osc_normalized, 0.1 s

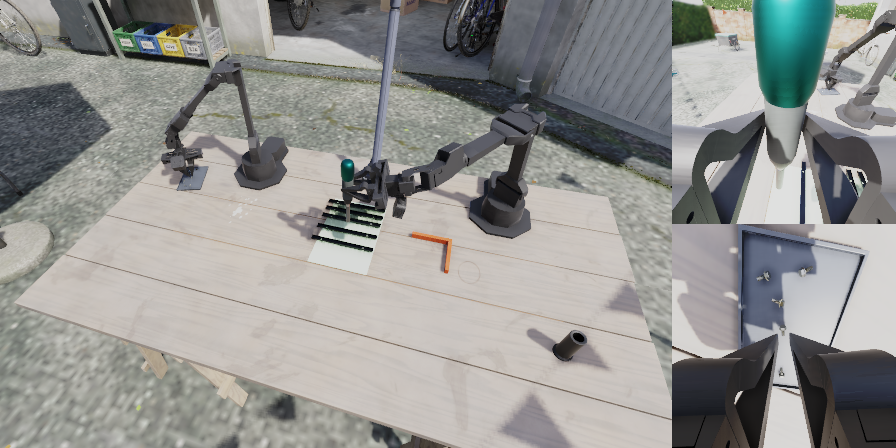R 171 -730 788, 0 0 -100, -51 86 0, 10. L 411 5 1089, 13 -96 -26, -99 -13 0, 29. Camera 1066 196 1683, -64 -22 -73, -29 96 -3

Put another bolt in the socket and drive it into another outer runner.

[0.001, -0.001, -0.025, 0.000, 0.000, 0.000, 0.69, 0.000, 0.000, 0.000, 0.000, 0.000, 0.000, 0.43]
